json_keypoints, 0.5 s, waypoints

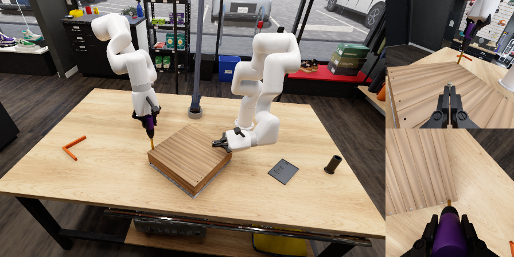R 451 -168 262, 16 13 -98, 68 -73 1, 36. L 439 144 158, 23 -97 -8, -93 -24 29, 2. Camera 1147 87 807, -78 -7 -63, -11 99 3
{"right": {"points": [432.0, -184.3, 379.4, 431.8, -147.7, 261.7, 470.1, -188.6, 262.3]}, "left": {"points": [411.5, 260.5, 168.1, 428.8, 141.5, 161.1, 449.1, 146.8, 154.8]}}

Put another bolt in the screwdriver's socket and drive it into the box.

{"right": {"points": [430.9, -184.0, 374.2, 441.6, -161.8, 256.4, 455.3, -176.4, 256.6]}, "left": {"points": [412.0, 257.2, 167.6, 430.2, 138.4, 160.2, 448.7, 143.3, 154.4]}}
